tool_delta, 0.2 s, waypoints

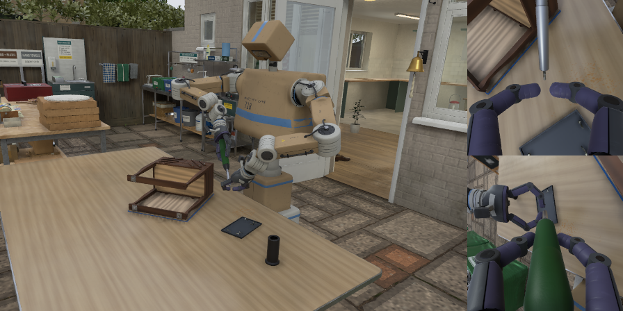R -22 426 1461, 18 68 -71, -48 69 54, 23, tips 0 -19 145, 0 20 146. L 7 535 1348, -40 72 57, 90 17 41, 10, tips 0 13 129, 0 -13 130. Base. Camera 654, 1 28 96, 100 -4 0

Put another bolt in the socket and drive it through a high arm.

R500500490500500500485t500527486i500459477 L486499496500493490500t500500501i500501500 B500500500
